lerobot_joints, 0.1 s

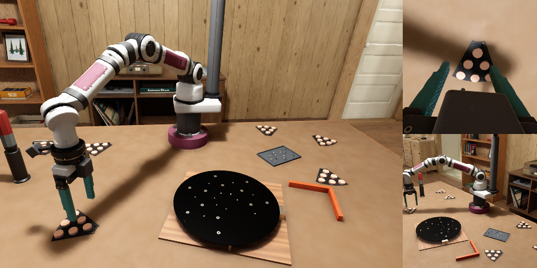R joints 36 61 57 -21 74 -127, 432 -316 63, -1 1 -100, 94 -33 -1, 67. Camera 951 -117 520, -88 16 -46, 16 99 4
{"j1.pos": 36.2, "j2.pos": 60.9, "j3.pos": 56.8, "j4.pos": -20.5, "j5.pos": 74.3, "j6.pos": -127.4, "grip.pos": 84}

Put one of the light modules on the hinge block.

{"j1.pos": 36.6, "j2.pos": 63.8, "j3.pos": 55.6, "j4.pos": -19.7, "j5.pos": 71.0, "j6.pos": -127.9, "grip.pos": 84}
